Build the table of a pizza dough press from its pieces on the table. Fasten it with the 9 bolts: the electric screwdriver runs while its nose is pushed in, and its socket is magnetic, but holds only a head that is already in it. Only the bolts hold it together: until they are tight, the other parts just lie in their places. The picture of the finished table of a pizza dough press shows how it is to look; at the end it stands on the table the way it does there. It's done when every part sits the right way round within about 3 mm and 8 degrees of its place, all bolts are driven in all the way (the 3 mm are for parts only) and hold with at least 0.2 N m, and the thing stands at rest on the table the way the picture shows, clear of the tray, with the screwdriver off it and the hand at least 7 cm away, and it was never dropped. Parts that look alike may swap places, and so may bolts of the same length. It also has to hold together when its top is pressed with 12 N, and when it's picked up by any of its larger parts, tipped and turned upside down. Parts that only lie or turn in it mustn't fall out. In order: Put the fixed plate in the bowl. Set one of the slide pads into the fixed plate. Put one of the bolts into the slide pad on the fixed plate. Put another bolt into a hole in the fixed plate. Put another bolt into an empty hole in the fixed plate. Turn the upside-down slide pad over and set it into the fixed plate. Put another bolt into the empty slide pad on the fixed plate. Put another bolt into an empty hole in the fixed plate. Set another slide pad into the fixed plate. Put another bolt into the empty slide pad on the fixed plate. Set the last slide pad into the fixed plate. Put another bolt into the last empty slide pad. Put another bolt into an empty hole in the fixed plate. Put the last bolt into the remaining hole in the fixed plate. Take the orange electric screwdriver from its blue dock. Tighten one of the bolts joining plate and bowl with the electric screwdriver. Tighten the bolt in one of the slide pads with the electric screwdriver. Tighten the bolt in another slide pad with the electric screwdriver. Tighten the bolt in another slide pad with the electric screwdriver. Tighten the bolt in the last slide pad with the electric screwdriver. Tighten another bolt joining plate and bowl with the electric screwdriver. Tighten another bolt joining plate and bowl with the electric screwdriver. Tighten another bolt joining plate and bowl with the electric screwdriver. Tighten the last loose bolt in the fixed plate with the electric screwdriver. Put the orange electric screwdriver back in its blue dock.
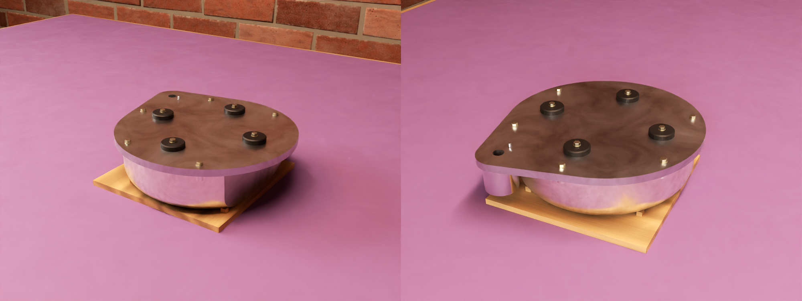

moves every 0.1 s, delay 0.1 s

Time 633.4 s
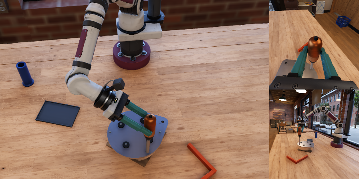C551 R513690367583550473470499405035

hold
hold
hold
R500504500
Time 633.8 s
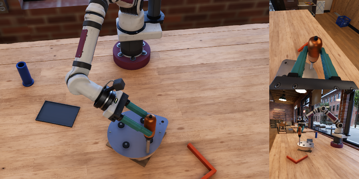C551 R513691367583550473470499405035

hold
hold
R501504500
hold
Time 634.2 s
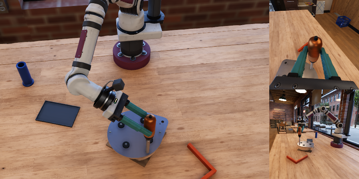C551 R513691367583549473470499405035

hold
hold
R501504500
hold
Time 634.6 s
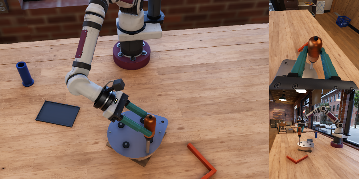C551 R513691367583550473470499405035

hold
hold
R501504500
hold
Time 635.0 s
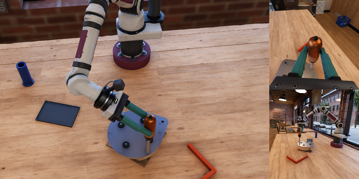C551 R513691367583550473470499405035

hold
hold
R500504500
hold
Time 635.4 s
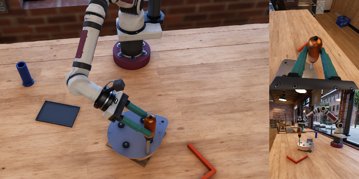C551 R513691367583550473470499405035

hold
R501504501
hold
R501504500
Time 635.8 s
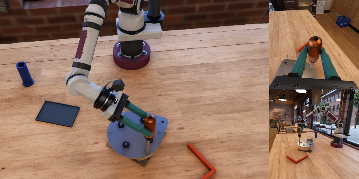C551 R513691367583549473470499405035

hold
hold
hold
R501504500
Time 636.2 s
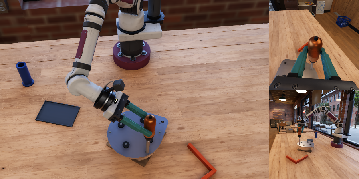C551 R513691367583550473470499405035

hold
hold
hold
hold
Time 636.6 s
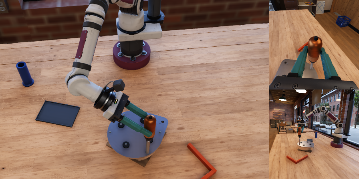C551 R513691367583550473470499405035

hold
hold
hold
hold
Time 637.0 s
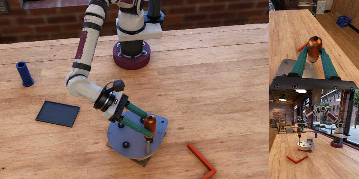C551 R513691367583550474470499405035

R501504500
hold
hold
hold
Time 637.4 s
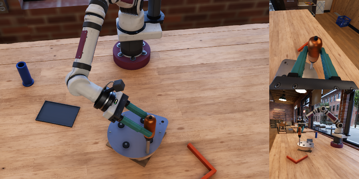C551 R513691367583550473470499405035

hold
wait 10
R501502501
R501499501
R502493501
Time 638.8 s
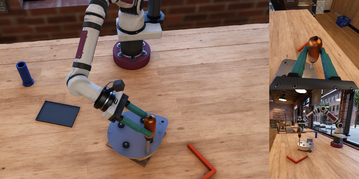C551 R513691367583550473470499405035

R503488503
R506485507
R509487513
R514490519
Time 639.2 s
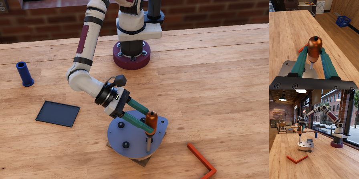C551 R515687369582550473469499405035

R518493523
R519497524
R517500523
R512502517
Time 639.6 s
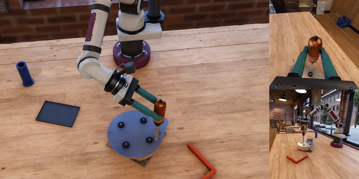C551 R521685377582550473469499405035

R508503511
R504502505
R501500502
hold
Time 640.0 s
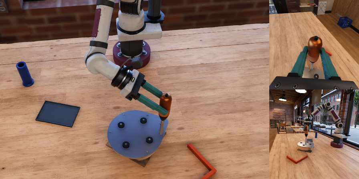C551 R525686382582550473470499405035

hold
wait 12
R500501503
R500503506
R500504507
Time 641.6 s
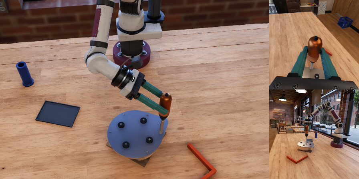C551 R525686383582550473469499405035

R499503506
R499502504
hold
R500502500
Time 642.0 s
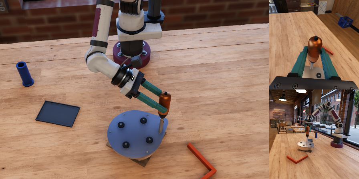C551 R525688385582550473470499405035

R500502500
R500501500
R500501500
R500501500
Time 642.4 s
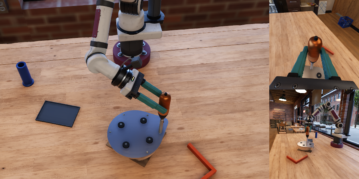C551 R525689385582550473470499405035

R500501500
R500502500
hold
R500502500
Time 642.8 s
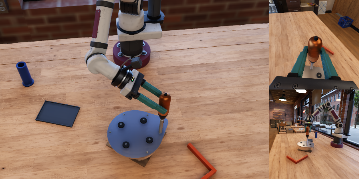C551 R525689385583550473470499405035

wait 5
R500503500
R500505500
R500505500
R500505500
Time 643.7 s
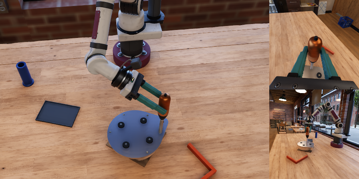C551 R525690385583550473470499405035

hold
hold
R501503500
R501504500
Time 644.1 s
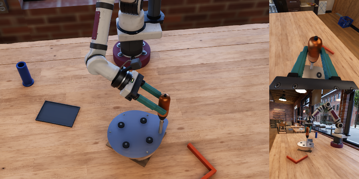C551 R524690385583550473470499405035

hold
hold
R501504500
hold
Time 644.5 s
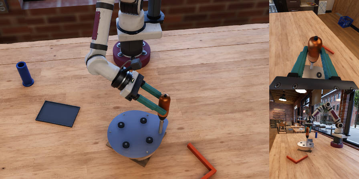C551 R525690385583550473469499405035

hold
R501504501
hold
R500504500
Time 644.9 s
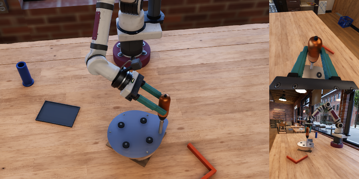C551 R525690385582550473469499405035

hold
R501504500
hold
hold
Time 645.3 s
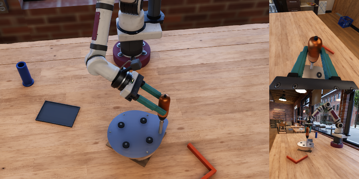C551 R524690385583550473469499405035

R501505500
hold
hold
R501504500
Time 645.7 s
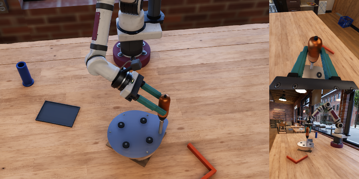C551 R524691385583550473469499405035

hold
hold
R501504501
hold
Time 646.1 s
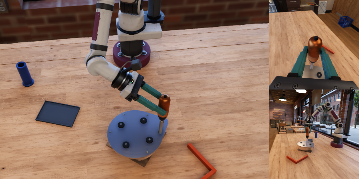C551 R525691385583550473470499405035

R501504500
hold
R501504500
hold
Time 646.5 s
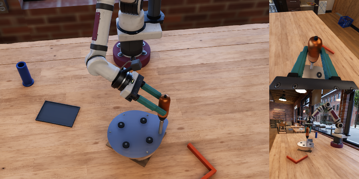C551 R525691385583550473470499405035

hold
hold
R501504500
hold
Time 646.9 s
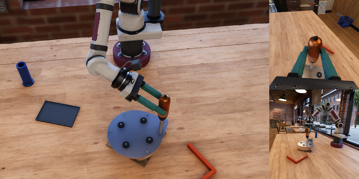C551 R525691385583550473469499405035

hold
hold
R501504500
hold
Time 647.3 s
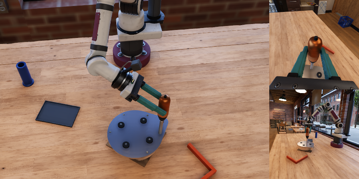C551 R525691385583550473469499405035

hold
hold
R501504501
hold
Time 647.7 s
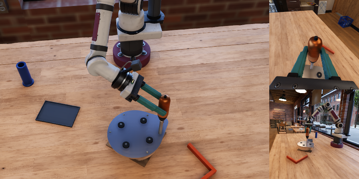C551 R525691385583550473469499405035

hold
hold
hold
hold
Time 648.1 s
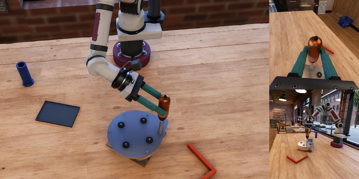C551 R525691385583550473470499405035

hold
R500504500
hold
hold
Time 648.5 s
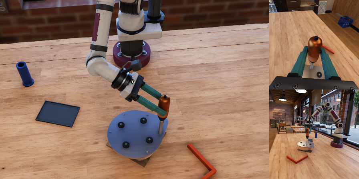C551 R524691385583549473470499405035

hold
hold
hold
hold
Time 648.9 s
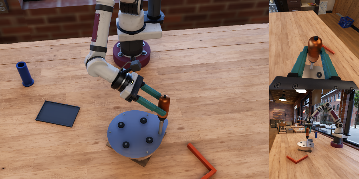C551 R524691385583549473470499405035

hold
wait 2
R501504500
hold
hold
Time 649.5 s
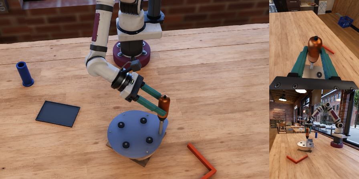C551 R524691385583549473470499405035

hold
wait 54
R501503500
R501500500
R501496501
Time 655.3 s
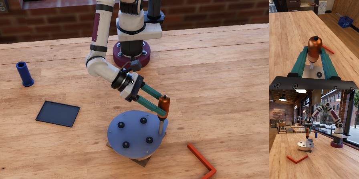C551 R524691385583549473469499405035

R498489502500501500500
R493483503500502500500
R479478504500506500500
R467480506500510500500
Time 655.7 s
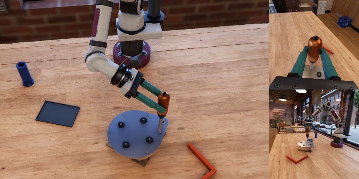C551 R522686386582550471467499406035

R456484509500512500500
R450488512500513500500
R448491514500514499500
R449493514501513499500
